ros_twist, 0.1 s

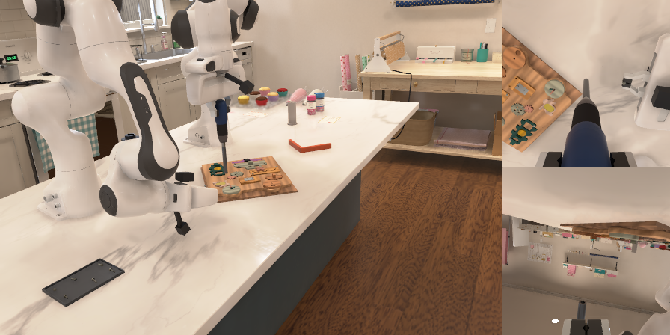R 472 -288 99, 19 94 -27, -98 17 -11, 2. L 490 -199 299, 1 0 -100, -9 -100 0, 35. Camera 1167 -1151 567, -50 80 -35, 86 51 -6

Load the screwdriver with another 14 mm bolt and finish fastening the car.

right_twist: {linear: {x: 0.016, y: 0.106, z: 0.006}, angular: {x: 0.35, y: 0.28, z: -0.05}}
right_gripper: {position: 0.000}
left_twist: {linear: {x: 0.000, y: 0.001, z: 0.000}, angular: {x: 0.00, y: 0.00, z: 0.00}}
left_gripper: {position: 0.025}
